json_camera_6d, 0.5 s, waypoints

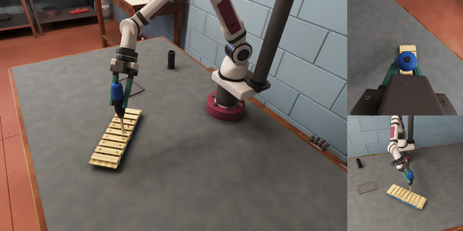R -181 -40 780, -20 97 11, -96 -21 18, 34. Camera 685, 4 -75 -66
{"arm": {"position": [-0.181, -0.040, 0.780], "rotation": [-0.203, 0.074, -0.977, -0.959, -0.215, 0.183], "gripper": 0.034}}

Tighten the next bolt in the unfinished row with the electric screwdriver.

{"arm": {"position": [-0.179, -0.051, 0.792], "rotation": [-0.236, 0.068, -0.969, -0.948, -0.234, 0.214], "gripper": 0.000}}
